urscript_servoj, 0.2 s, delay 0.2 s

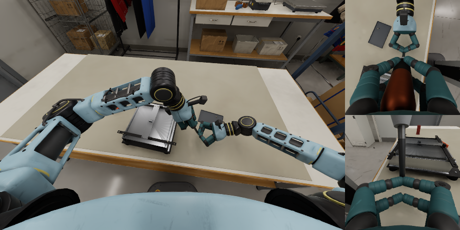R joints 25 67 -59 107 135 -46 -7, 371 -123 93, 0 91 -41, 100 0 0, 0, tips 19 -4 109, 19 5 108, -19 6 107, -19 -5 110. L joints 67 21 -69 116 73 -84 88, 370 -73 223, 6 -43 -90, -100 -3 -5, 4, tips 21 10 128, 19 -11 129, -19 -2 129, -19 8 130. Torso joints 693. Base. Head 0 55. Camera 126 -2 622, 57 0 -82, 0 -100 0
servoj([0.4446, 1.1710, -1.0313, 1.8671, 2.3600, -0.8085, -0.1254]) # right
rq_move(255) # right
set_thumb([0.019, -0.004, 0.109]) # right
set_index([0.019, 0.005, 0.108]) # right
set_middle([-0.019, 0.006, 0.107]) # right
set_ring([-0.019, -0.005, 0.110]) # right
servoj([1.1651, 0.3738, -1.1993, 2.0265, 1.2701, -1.4657, 1.5441]) # left
rq_move(245) # left
set_thumb([0.021, 0.010, 0.128]) # left
set_index([0.019, -0.011, 0.129]) # left
set_middle([-0.019, -0.002, 0.129]) # left
set_ring([-0.019, 0.008, 0.130]) # left
set_torso([0.693])
set_base([0.000, 0.000, 0.0000])
set_head([-0.0007, 0.9613])

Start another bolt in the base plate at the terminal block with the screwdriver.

servoj([0.4395, 1.1766, -1.0294, 1.8674, 2.3628, -0.8101, -0.1308]) # right
rq_move(223) # right
set_thumb([0.019, -0.015, 0.109]) # right
set_index([0.019, 0.014, 0.109]) # right
set_middle([-0.019, 0.015, 0.109]) # right
set_ring([-0.019, -0.014, 0.109]) # right
servoj([1.1634, 0.3743, -1.1972, 2.0259, 1.2734, -1.4640, 1.5422]) # left
rq_move(255) # left
set_thumb([0.019, -0.005, 0.120]) # left
set_index([0.019, 0.016, 0.112]) # left
set_middle([-0.019, 0.024, 0.109]) # left
set_ring([-0.019, -0.024, 0.109]) # left
set_base([0.000, 0.000, 0.0003])
